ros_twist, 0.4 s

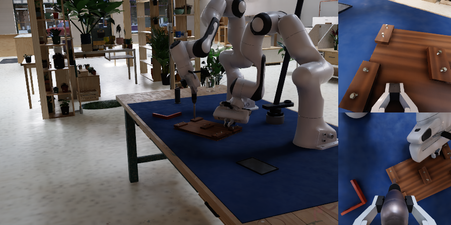R 429 -170 205, -38 0 -93, 0 100 0, 34. L 314 14 30, 65 49 -58, 60 -80 0, 0. Camera 1181 1678 610, -30 -92 -26, -95 32 -3

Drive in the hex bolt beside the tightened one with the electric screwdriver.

right_twist: {linear: {x: 0.000, y: -0.001, z: -0.006}, angular: {x: 0.00, y: 0.00, z: 0.00}}
right_gripper: {position: 0.000}
left_twist: {linear: {x: 0.000, y: 0.000, z: 0.000}, angular: {x: 0.00, y: 0.00, z: 0.00}}
left_gripper: {position: 0.000}
